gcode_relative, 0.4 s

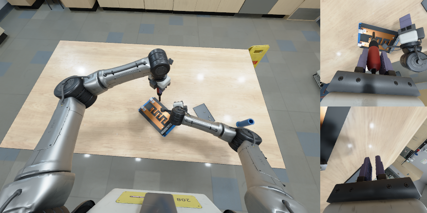R 486 -120 71, 65 -26 -71, 76 27 59, 13. L 507 23 251, 0 0 -100, -64 -77 0, 30. Base. Camera 216 3 735, 36 2 -93, 5 -100 0

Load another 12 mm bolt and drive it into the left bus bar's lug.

T1 G91 G1 X-7.3 Y-56.1 Z-2.9 A21.4 B4.3 C-24.2 S13.0
T2 G91 G1 X-36.3 Y61.5 Z-11.7 A0.0 B0.0 C-26.7 S0.0
